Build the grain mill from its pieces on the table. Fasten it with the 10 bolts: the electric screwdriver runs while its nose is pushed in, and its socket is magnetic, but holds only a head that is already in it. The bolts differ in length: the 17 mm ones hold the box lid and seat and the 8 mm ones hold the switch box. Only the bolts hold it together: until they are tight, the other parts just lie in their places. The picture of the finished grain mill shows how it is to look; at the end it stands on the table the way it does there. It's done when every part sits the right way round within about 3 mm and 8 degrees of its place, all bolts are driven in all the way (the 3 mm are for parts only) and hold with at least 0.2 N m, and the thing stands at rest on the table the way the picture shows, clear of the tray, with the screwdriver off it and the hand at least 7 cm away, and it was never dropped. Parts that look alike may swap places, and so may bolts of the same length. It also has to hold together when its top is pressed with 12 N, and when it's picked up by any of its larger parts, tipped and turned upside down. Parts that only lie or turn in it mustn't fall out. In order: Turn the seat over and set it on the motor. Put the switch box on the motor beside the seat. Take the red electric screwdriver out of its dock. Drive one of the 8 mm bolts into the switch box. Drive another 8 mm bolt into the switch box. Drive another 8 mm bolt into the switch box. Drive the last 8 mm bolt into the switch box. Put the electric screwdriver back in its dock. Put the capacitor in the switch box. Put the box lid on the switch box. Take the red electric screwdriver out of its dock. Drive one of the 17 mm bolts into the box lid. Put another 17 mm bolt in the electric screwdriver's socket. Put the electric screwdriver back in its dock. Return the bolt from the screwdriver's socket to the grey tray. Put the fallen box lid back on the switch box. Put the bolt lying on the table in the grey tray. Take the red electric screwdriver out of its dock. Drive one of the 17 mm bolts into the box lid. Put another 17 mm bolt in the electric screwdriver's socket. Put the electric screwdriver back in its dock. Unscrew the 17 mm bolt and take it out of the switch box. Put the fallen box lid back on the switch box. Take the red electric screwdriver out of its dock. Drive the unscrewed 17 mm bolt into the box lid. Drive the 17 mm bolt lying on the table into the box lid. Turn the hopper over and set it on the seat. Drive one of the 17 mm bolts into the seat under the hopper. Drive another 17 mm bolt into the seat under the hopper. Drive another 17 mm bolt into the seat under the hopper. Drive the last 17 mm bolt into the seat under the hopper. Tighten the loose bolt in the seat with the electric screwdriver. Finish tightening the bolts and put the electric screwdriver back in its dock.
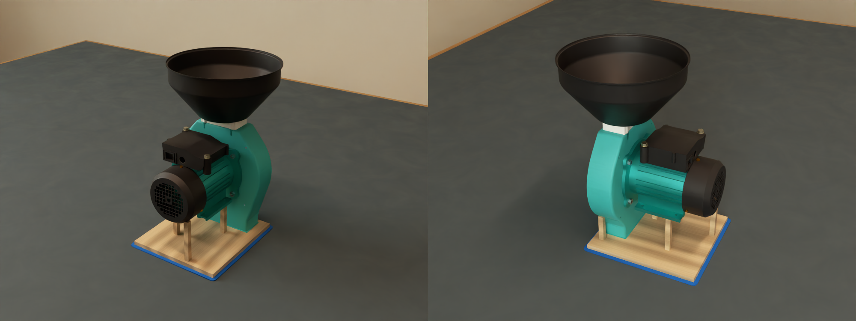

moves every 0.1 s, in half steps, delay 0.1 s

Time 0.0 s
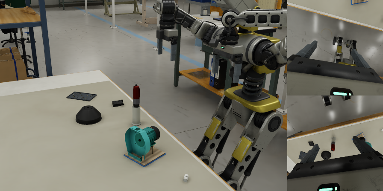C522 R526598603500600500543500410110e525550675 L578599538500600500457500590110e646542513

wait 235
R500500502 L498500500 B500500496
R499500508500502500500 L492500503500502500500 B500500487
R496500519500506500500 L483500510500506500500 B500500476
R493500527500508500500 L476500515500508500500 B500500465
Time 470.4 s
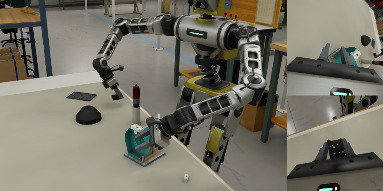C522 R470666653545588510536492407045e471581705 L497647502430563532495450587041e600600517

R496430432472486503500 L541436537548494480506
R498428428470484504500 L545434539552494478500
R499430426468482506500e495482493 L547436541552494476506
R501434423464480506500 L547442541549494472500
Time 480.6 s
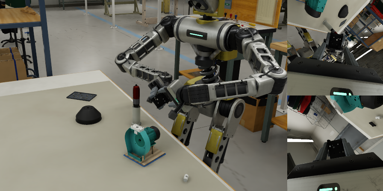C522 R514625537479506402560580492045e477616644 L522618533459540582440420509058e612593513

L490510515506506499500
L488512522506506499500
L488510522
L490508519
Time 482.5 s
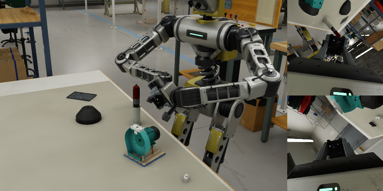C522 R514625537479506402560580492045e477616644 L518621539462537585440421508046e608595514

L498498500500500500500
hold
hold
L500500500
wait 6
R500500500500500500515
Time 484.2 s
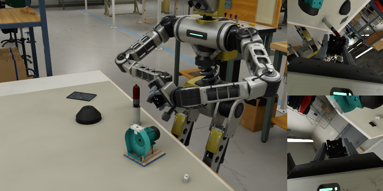C522 R514625537479506402560580492055e477616644 L518621539462537585440421508046e608595514

R504498518
R505496526
R506498532
R506498534
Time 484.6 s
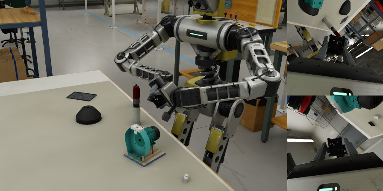C522 R514625541479506402560580492055e476616646 L518621539462537585440421508046e608595514

R507498525
R504500516
hold
hold
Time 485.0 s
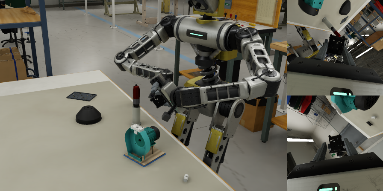C522 R516624546479506402560580492055e476616650 L518621539462537585440421508046e608595514

hold
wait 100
R498498502502502498500 L498502500498502502500
R495496505507502493500 L498504498493504505500
R487494510514502484500 L496508498483506512500
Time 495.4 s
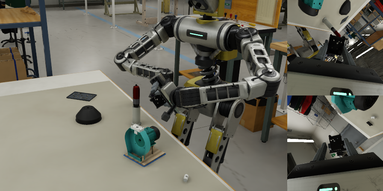C522 R515624547478509403562578493055e475616650 L518622539463539584441420511046e608595514

R478490517521504475500e477468509 L492512499474510519500
R470490522528508466500 L490516497467516524500
R465490526536510460500 L489520495461520529500
R464494532537512459500e471444511 L489522493457522529500
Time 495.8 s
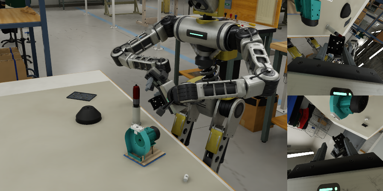C522 R509622552478534408579561504055e470608653 L516625539464552578459416537046e606595514

R462496537539516459500 L489522493457526529500
R460498537539520459500 L489522495457528527500
R458502539540522461500 L487522493459528525500e488488497
R453506544540524465500 L487520493458530523500
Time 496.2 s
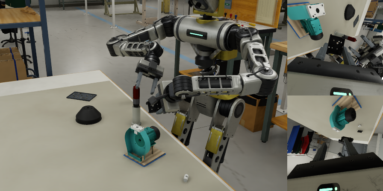C522 R500621560481565426594533505055e465597656 L513630537466568565488428568046e603593514

R449508546540526467500 L489520493458534521500
R446510551539526469500 L489520493458534519500
R440514555539528471500 L489522493460536517500
R436516558537528475500 L489520493461538515500
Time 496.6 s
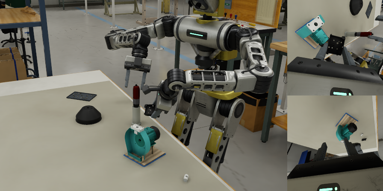C522 R489623570486585449599512493055e463592659 L511634536469580552514450586046e601591513

R434520558534526480500 L489520493461540513500
R433526560528522485500e496486535 L489520493461540511500
R432532558523518489500 L489518493463540510500
R438536552515514494500 L491516493465540508500
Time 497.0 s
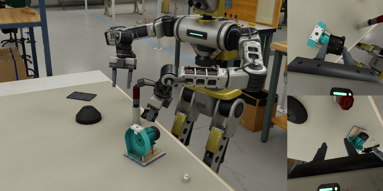C522 R474628583492596473597501476055e462589666 L509639534474590535545479587046e596590514

R447538543512508497500 L491516493468536504500
R458532533508504497500 L493512495476528503500e480488502
R472522521 L495508495484520502500
R487512510500502502500 L498504496492512501500
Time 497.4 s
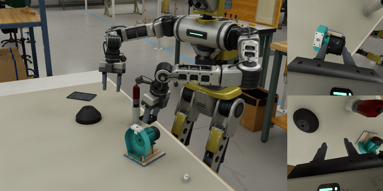C522 R463636592494598480596500471055e462590675 L507642533479596520568500574046e591588515

R496506502
hold
hold
hold
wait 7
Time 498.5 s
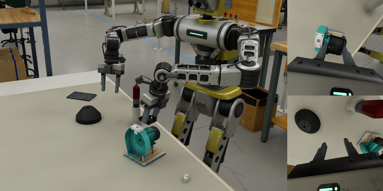C522 R463636593493598480595501470055e462590675 L507642533479596520569500572046e590588515

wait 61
L500506500
L500512500500500498500
L500522502
L498534502500498498500
L498536500500498496500
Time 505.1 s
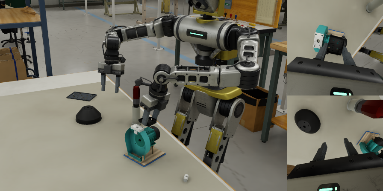C522 R463636593493598480595501470055e462590675 L507646533480596520569500573046e589590516

L498530500
L500522500
L500514500
L500506500
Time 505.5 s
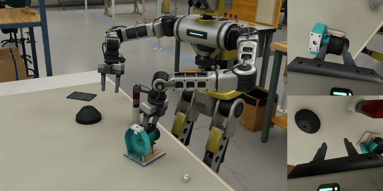C522 R463636593493598480595501470055e462590675 L506652533481596519568499573046e588592516

L500508500
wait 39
L502508498
L504508498
hold
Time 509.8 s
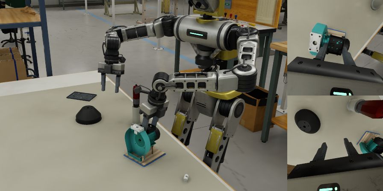C522 R463636593493598480595501470055e462590675 L506652533480596519569500573046e589592516

L506508497
hold
L506508499
hold
L500504502
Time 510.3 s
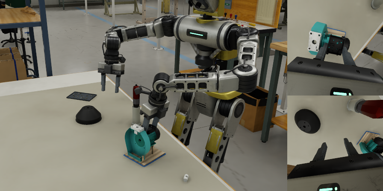C522 R463636593493598480595501470055e462590675 L507652533481596519568499573046e589592516

hold
L500504500
hold
L500504498
hold
L502504500
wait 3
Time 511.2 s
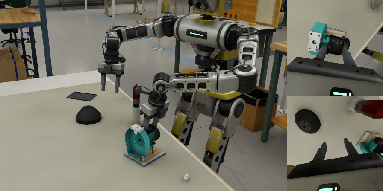C522 R463636593493598480595501470055e462590675 L507652533481596519568499573046e589592516

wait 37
L502502500
hold
hold
hold
hold
hold
L502500500500500498514
L502500500500500498509
L500500500500500500500
hold
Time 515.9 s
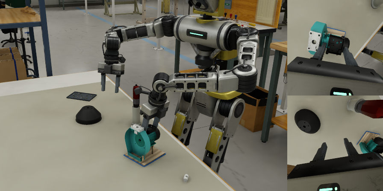C522 R463636593493598480595501470055e462590675 L507652533481596519568499573055e589592516

hold
L502496500
L502492498
L502482496
L504472496
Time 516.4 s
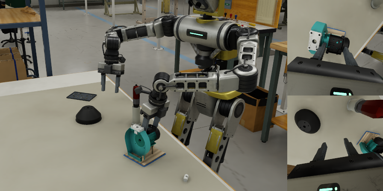C522 R463636593493598480595501470055e462590675 L507651532481596519568499573055e589591516

L505464495
L507464495
L505470495
L502480496
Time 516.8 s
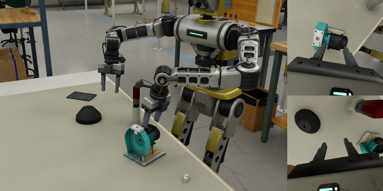C522 R463636593493598480595501470055e462590675 L509644531481596519568499573055e591588515

L500492498
hold
hold
hold
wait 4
